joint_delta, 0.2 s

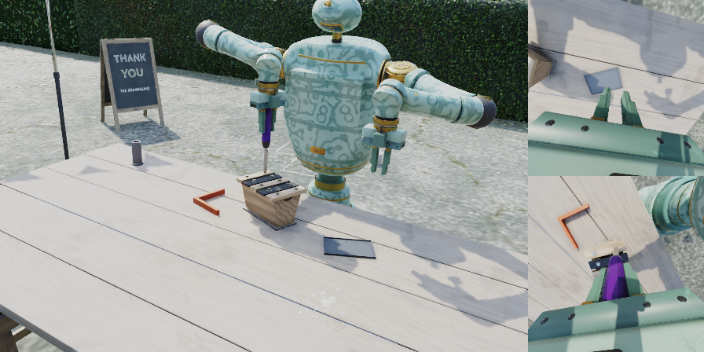R joints 122 28 -107 118 134 -90 44, 387 -85 278, 0 0 -100, -93 37 0, 28. L joints 79 65 -66 119 130 -124 94, 418 311 239, 0 0 -100, 1 100 0, 20. Torso joints 319. Base. Camera 1628 649 692, -80 -47 -38, -52 85 4

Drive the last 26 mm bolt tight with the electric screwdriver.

R496499498501492503502472 L501499500499501499501501
